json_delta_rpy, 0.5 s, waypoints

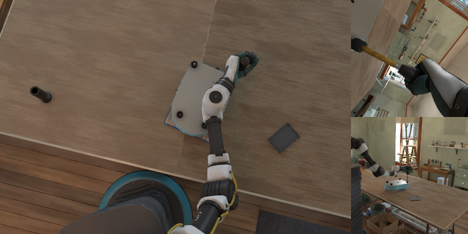R 491 -624 239, 0 -98 -19, 100 0 1, 0, tips 16 43 122, 21 49 125, 5 44 122, -13 47 121, -27 59 109. Base. Camera 191 -241 1259, 18 -6 -98, -28 -96 0

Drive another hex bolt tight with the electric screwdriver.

{"arm": {"position": {"x": 0.0, "y": 0.0, "z": -4.0}, "rotation": {"roll": 0.4, "pitch": 0.1, "yaw": 0.0}, "thumb": {"thumb_x": 8.1, "thumb_y": 18.0, "thumb_z": -8.0}, "index": {"index_x": -2.2, "index_y": -23.8, "index_z": -13.2}, "middle": {"middle_x": -0.3, "middle_y": -2.4, "middle_z": -1.7}, "ring": {"ring_x": 0.0, "ring_y": 0.7, "ring_z": -0.2}, "little": {"little_x": 0.9, "little_y": -0.3, "little_z": -0.1}}, "base": {"forward": 0.0, "left": 0.2, "turn_left": 0.0}}
